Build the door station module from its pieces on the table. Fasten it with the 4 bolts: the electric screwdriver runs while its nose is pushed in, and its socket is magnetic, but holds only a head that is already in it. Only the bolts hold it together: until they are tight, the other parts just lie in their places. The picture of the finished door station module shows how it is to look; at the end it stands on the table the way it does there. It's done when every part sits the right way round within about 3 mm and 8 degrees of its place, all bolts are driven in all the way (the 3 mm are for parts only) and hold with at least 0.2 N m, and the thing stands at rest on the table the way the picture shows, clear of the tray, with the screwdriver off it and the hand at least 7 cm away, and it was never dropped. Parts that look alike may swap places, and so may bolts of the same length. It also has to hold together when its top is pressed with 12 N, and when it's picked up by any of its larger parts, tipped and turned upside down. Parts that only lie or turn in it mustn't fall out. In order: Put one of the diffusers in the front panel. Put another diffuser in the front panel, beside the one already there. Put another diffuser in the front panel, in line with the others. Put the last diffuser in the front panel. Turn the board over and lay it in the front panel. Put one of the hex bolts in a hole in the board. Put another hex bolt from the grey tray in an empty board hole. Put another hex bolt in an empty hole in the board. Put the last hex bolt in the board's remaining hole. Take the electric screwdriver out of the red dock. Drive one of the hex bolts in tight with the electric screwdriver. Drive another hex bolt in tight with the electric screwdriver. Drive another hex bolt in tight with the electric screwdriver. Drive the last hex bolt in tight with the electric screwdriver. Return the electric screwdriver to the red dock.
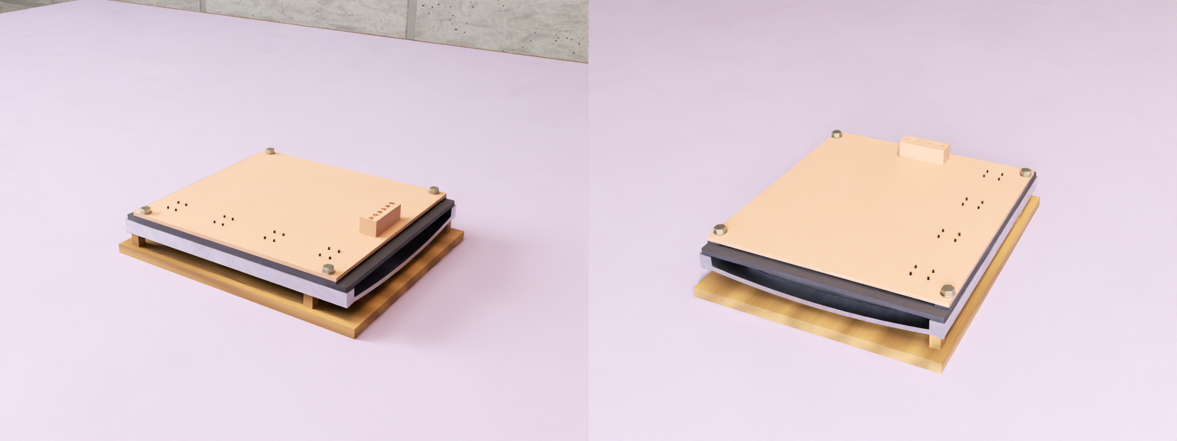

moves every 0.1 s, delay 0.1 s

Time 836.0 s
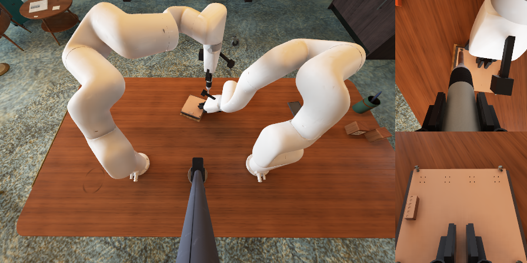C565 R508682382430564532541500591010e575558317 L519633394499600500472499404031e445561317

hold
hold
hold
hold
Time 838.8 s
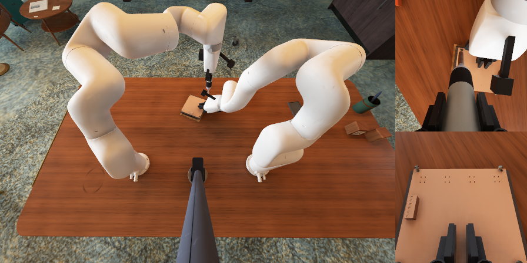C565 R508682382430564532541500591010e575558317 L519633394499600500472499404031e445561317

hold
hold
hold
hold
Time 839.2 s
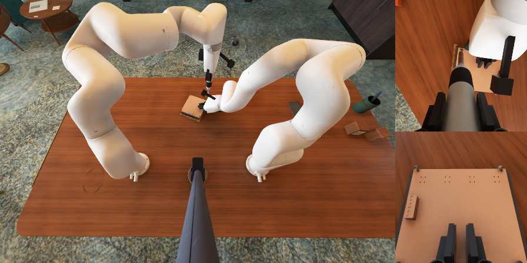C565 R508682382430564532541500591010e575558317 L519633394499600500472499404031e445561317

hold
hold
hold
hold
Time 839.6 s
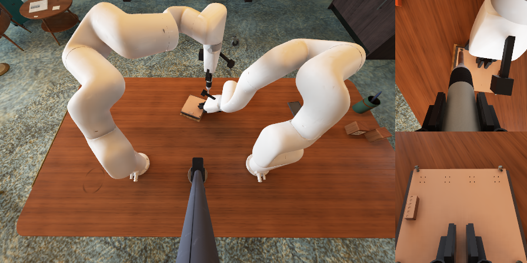C565 R508682382430564532541500591010e575558317 L519633394499600500472499404031e445561317

hold
hold
hold
hold
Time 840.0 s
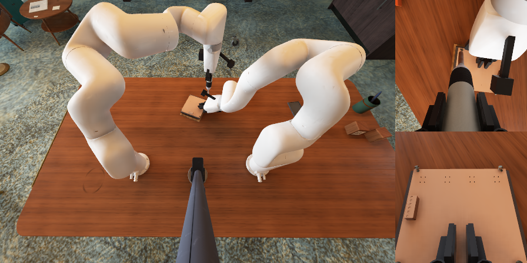C565 R508682382430564532541500591010e575558317 L519633394499600500472499404031e445561317

hold
hold
hold
hold
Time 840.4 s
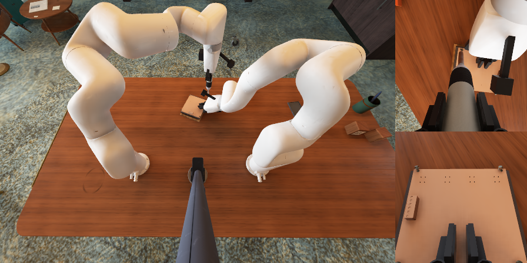C565 R508682382430564532541500591010e575558317 L519633394499600500472499404031e445561317

hold
hold
hold
hold
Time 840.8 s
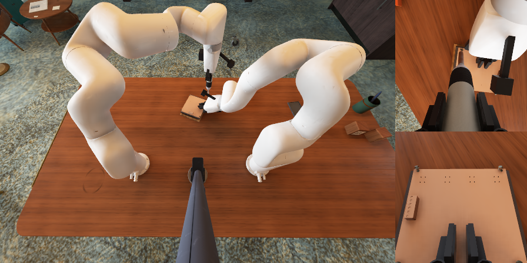C565 R508682382430564532541500591010e575558317 L519633394499600500472499404031e445561317

hold
hold
hold
hold
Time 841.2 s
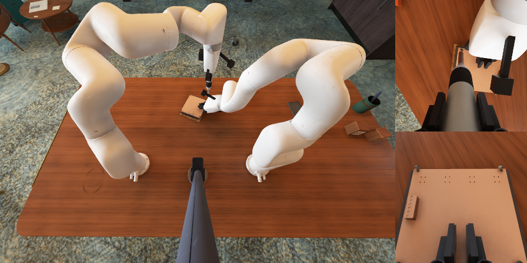C565 R508682382430564532541500591010e575558317 L519633394499600500472499404031e445561317

hold
hold
hold
hold
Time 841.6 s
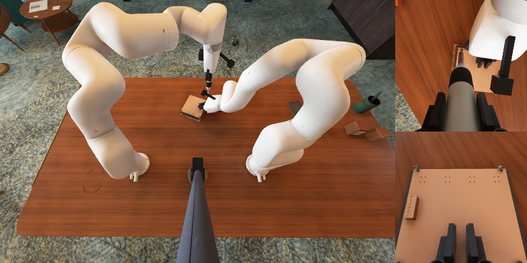C565 R508682382430564532541500591010e575558317 L519633394499600500472499404031e445561317

hold
hold
hold
hold
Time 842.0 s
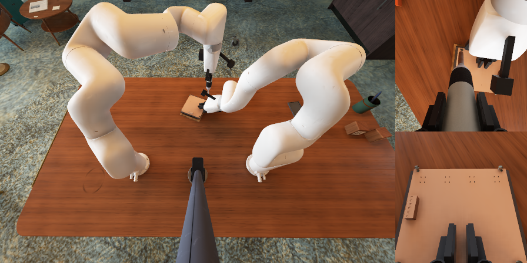C565 R508682382430564532541500591010e575558317 L519633394499600500472499404031e445561317

hold
hold
hold
hold
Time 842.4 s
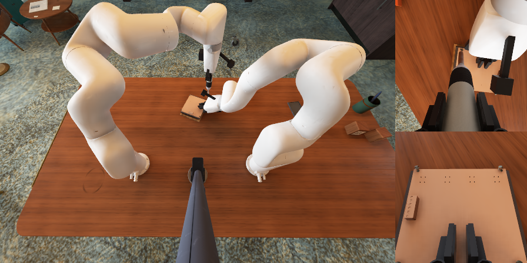C565 R508682382430564532541500591010e575558317 L519633394499600500472499404031e445561317

hold
hold
hold
hold
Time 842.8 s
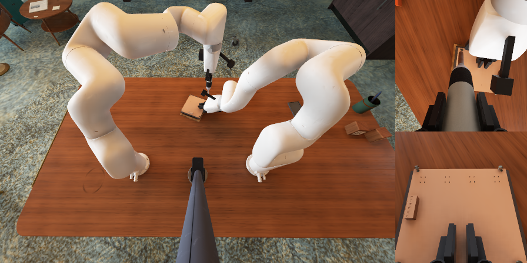C565 R508682382430564532541500591010e575558317 L519633394499600500472499404031e445561317

hold
hold
hold
hold
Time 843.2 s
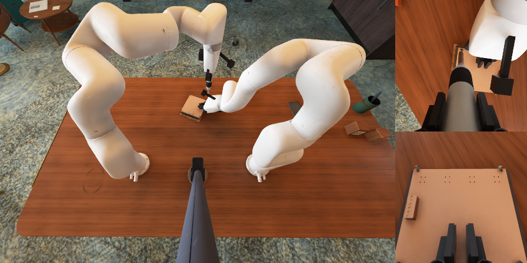C565 R508682382430564532541500591010e575558317 L519633394499600500472499404031e445561317

hold
hold
hold
hold
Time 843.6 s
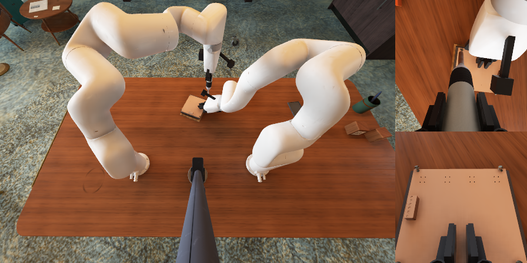C565 R508682382430564532541500591010e575558317 L519633394499600500472499404031e445561317

hold
hold
hold
hold
